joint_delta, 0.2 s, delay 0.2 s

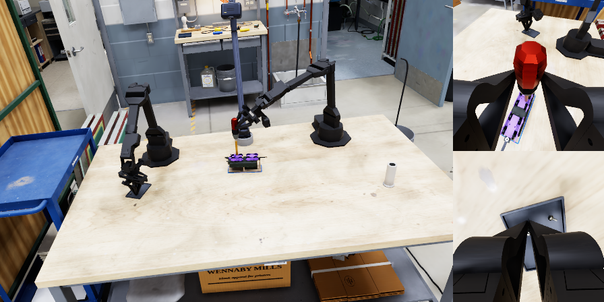R joints -14 8 123 -1 47 21, 382 -552 15, 2 -1 -100, -57 -82 0, 2. L joints 67 7 97 25 20 149, 249 -52 236, 19 -82 -54, -98 -21 -2, 30. Camera 1719 -132 1003, -85 1 -52, 7 99 -9

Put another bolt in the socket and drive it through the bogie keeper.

R500500500500500500498 L501500500490500512490
